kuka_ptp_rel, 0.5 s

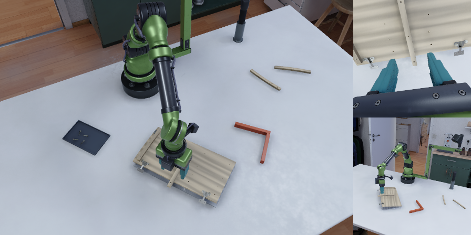R joints 1 34 -12 89 -11 68 22, 462 -78 99, 0 0 -100, 82 57 0, 58. Camera 854 -260 967, -53 26 -81, 45 90 0

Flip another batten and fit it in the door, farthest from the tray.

PTP_REL {A1 -0.10, A2 0.81, A3 0.37, A4 1.36, A5 0.96, A6 -2.67, A7 0.41}
GRIP(29.0)
